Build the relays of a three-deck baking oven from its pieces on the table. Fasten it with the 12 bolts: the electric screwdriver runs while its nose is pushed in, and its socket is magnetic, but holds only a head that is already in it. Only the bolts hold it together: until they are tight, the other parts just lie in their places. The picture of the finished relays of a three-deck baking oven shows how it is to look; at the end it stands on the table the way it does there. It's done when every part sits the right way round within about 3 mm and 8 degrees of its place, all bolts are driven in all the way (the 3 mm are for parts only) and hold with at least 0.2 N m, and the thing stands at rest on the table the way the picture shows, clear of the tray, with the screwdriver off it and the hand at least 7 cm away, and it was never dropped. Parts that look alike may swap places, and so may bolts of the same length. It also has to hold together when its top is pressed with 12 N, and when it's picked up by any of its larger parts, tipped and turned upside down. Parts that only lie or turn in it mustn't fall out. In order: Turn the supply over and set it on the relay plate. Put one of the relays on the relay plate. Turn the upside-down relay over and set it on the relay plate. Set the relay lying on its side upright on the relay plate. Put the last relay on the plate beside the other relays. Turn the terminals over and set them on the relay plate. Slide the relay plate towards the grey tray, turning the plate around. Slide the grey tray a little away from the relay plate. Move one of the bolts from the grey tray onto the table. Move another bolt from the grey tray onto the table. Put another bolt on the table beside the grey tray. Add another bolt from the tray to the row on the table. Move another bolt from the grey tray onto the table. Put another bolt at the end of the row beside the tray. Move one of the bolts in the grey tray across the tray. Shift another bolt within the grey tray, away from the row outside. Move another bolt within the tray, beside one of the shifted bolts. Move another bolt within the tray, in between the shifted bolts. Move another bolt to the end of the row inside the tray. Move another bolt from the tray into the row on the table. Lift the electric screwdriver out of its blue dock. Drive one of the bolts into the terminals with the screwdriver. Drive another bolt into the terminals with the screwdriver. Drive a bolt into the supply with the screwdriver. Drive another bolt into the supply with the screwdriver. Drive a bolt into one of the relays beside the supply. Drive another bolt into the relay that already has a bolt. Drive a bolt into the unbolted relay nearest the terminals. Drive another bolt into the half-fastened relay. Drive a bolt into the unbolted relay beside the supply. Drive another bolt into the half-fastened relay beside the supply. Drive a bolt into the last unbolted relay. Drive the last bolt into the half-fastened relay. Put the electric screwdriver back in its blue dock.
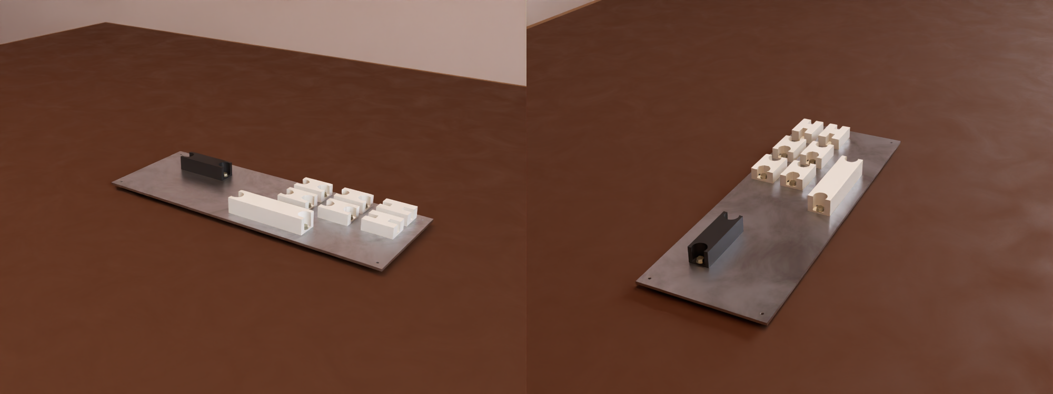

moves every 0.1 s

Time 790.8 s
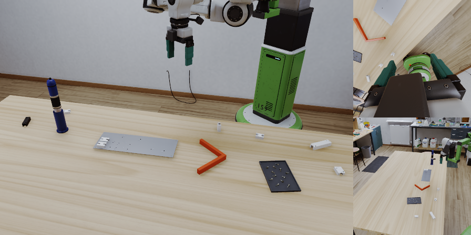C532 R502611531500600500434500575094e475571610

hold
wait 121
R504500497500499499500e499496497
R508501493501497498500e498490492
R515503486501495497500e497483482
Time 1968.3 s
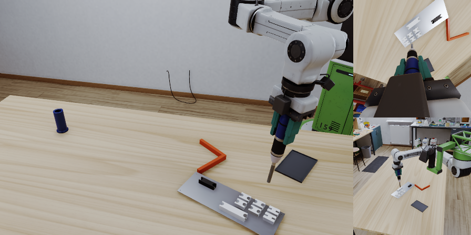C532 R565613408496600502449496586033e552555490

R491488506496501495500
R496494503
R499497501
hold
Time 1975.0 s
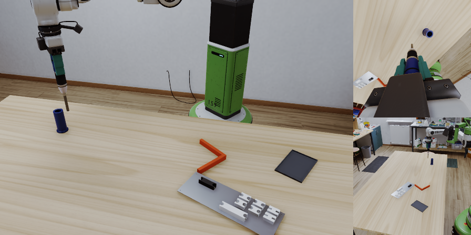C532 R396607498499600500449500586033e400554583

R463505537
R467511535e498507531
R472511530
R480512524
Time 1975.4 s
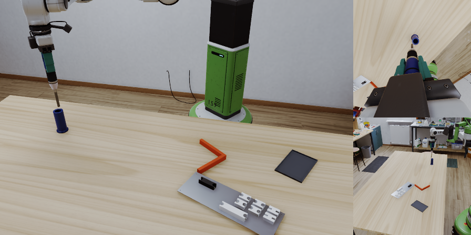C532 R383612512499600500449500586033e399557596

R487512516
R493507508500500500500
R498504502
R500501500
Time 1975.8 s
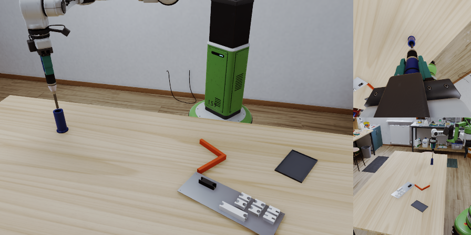C532 R380616515500600500449500586033e399560600

hold
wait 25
R500499500
R500502499
R500506499
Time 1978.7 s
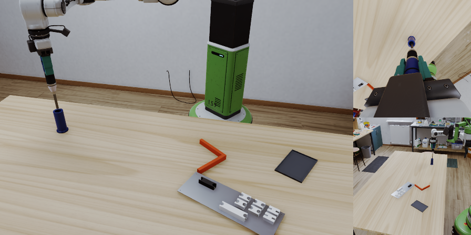C532 R380616515499600500449500586033e399560599

R500512499
R500518499
R501523499
R501526500
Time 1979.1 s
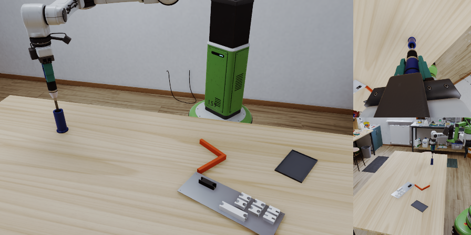C532 R380624514499600500449500586033e399565599

R500527500e502514500
R500526500
R500523500
R499519500
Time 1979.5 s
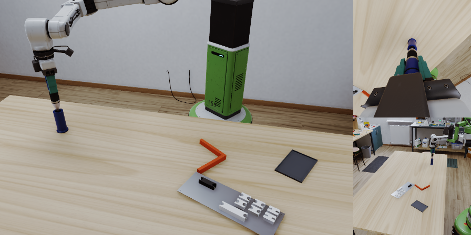C532 R380636514500600500449500586033e400571598

R499512500
R500508500
R500505500
R500503500
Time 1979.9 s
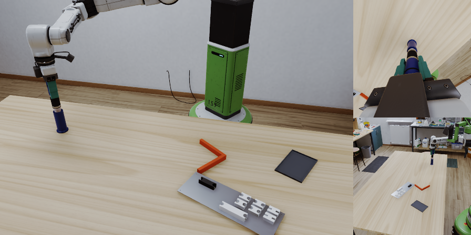C532 R380640514500600500449500586033e401574598

hold
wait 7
R500501500499500501525
hold
hold
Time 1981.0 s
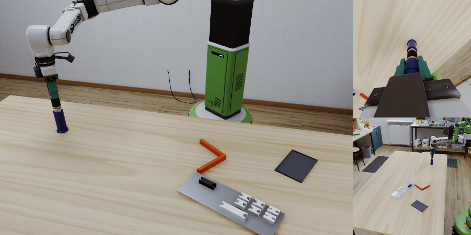C532 R380641514500600500449500586033e401574598

hold
hold
hold
hold
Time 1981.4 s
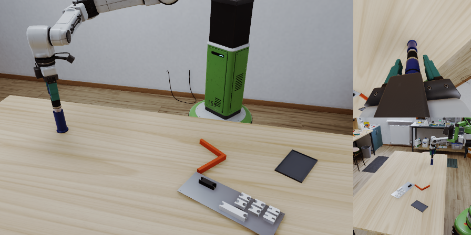C532 R380641514499600499449500586058e401574598

hold
R500499500
R500497500e499495499
R500494499
R501488499
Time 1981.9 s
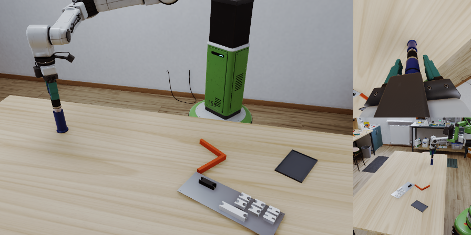C532 R380640514499600499449500586058e401573598

R500481499
R500471500
R500464500e497479501
R500459501
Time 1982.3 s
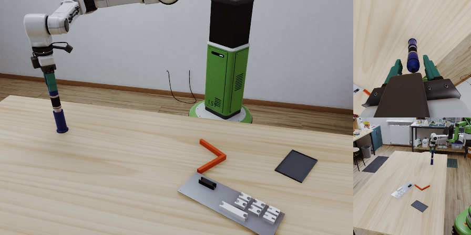C532 R380629514499600499449500586058e400567598

R501457501
R501462500
R501469499e499481498
R500479499
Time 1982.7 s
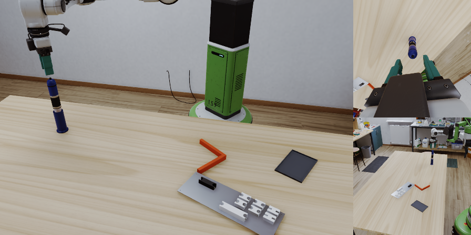C532 R380613514499600499449500586058e399559599

R500486500
R501494501
hold
hold
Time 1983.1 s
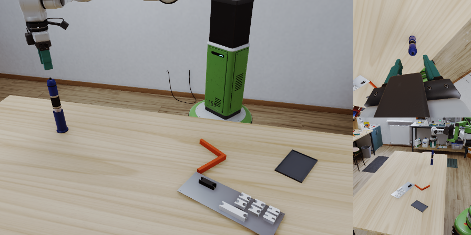C532 R380609514499600499449500586058e399556599

hold
hold
hold
hold
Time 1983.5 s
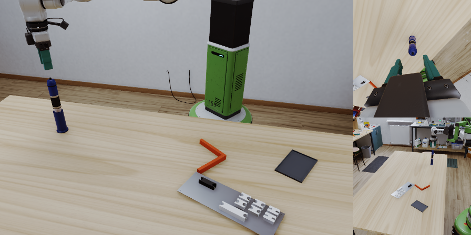C532 R380609514499600499449500586058e399556599

hold
hold
hold
hold
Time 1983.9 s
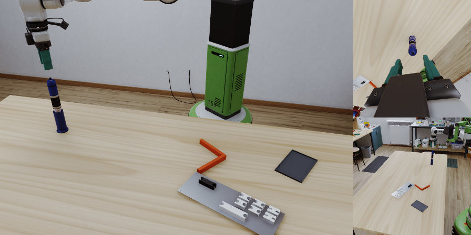C532 R380609514499600499449500586058e399556599

done
